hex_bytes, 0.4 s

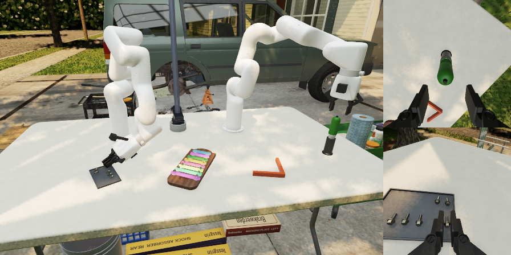R -370 570 899, -76 45 -47, -57 -12 81, 11. L 674 361 1015, 0 100 0, 64 0 -77, 60. Camera 1360, 0 41 91, 100 0 0

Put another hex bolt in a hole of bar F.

83380C7E2800800800FFF80080080080080080053F
